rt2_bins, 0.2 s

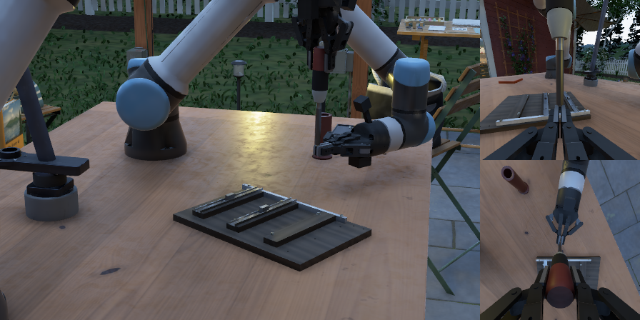R 482 214 1046, 1 2 -100, 87 -50 0, 31. L 495 230 858, -65 -76 0, -76 65 0, 2. Camera 687 -1263 1324, -23 92 -31, 97 24 0

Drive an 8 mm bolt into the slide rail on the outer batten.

0 127 128 124 128 128 128 225 128 128 128 128 128 128 255
